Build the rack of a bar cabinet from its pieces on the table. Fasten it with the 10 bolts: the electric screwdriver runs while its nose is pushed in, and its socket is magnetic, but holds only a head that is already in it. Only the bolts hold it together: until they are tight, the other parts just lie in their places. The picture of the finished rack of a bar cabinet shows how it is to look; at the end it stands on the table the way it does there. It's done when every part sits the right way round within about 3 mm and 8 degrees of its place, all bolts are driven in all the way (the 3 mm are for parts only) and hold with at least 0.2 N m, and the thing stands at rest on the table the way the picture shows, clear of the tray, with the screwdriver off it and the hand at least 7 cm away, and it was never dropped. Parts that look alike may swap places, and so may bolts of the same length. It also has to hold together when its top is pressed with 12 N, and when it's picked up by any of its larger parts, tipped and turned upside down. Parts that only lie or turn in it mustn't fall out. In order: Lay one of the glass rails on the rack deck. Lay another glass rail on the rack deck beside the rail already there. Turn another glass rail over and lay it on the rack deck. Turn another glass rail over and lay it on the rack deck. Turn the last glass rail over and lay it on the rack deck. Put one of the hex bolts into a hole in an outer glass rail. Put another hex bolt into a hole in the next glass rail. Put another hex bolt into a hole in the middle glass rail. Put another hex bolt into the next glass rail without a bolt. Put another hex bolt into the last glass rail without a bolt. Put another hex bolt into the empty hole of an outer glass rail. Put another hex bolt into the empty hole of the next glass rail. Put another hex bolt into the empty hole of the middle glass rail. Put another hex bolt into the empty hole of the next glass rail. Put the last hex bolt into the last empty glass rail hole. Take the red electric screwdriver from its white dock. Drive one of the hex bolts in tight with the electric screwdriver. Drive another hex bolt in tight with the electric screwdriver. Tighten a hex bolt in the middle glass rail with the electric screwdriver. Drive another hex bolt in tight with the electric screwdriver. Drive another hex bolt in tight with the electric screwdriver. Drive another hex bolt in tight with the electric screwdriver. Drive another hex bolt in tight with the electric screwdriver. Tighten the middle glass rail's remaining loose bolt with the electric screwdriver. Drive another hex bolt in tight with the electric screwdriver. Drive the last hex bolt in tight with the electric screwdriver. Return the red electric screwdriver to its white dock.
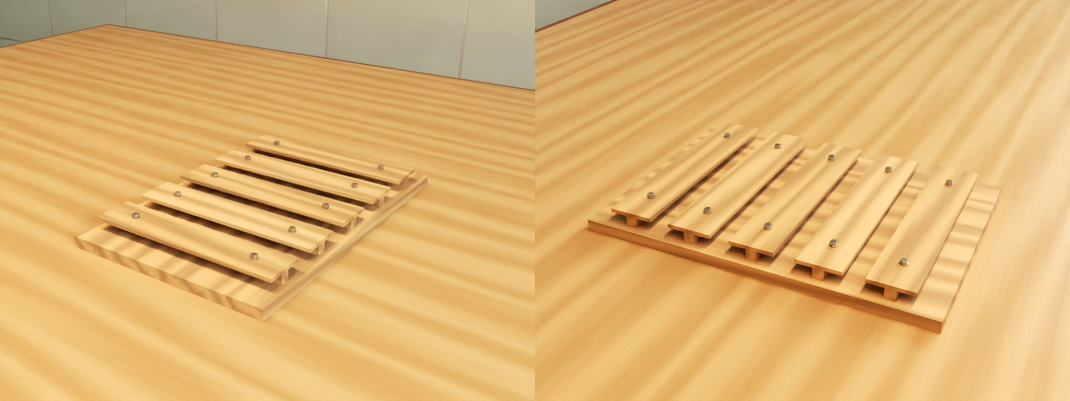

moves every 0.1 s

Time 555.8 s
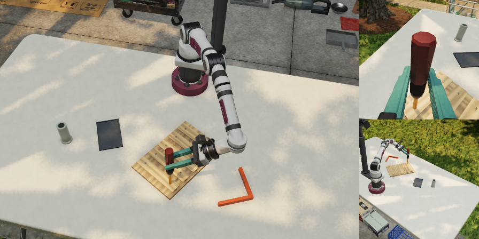C550 R492766424409542495495500600028

hold
hold
R500504499
hold
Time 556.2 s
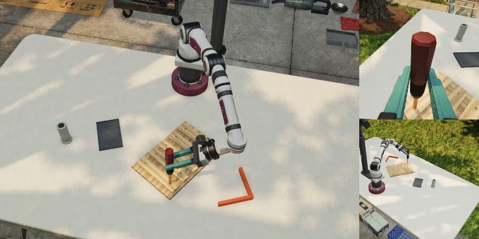C550 R492767424409542495495500600028

R499503500
R499502500
hold
R500503500
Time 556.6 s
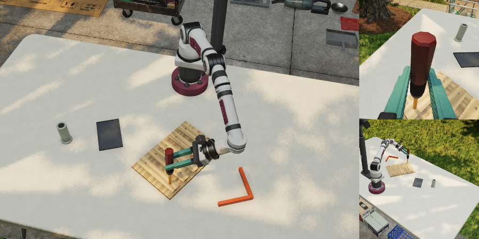C550 R492766424409542495495500600028

hold
hold
R499503500
hold
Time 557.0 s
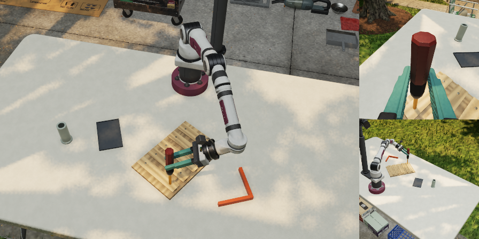C550 R492767424409542495494500600028

R499503499
hold
R499504500
hold
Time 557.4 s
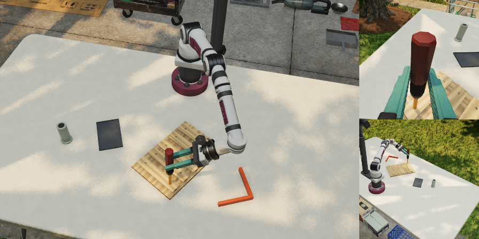C550 R492767424409542495495500600028

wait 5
R499501500
R499499501498500500500
R499499505494500500500
R499501511490500500500
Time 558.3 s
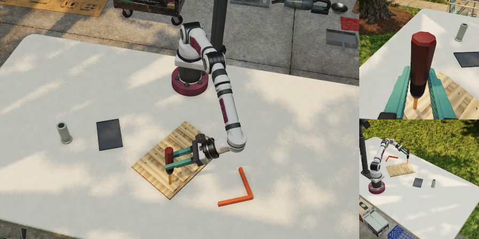C550 R492766425409542493494503600028

R498502517485500499500
R498502522483501499500
R498504523482502498500
R499506523483502498500
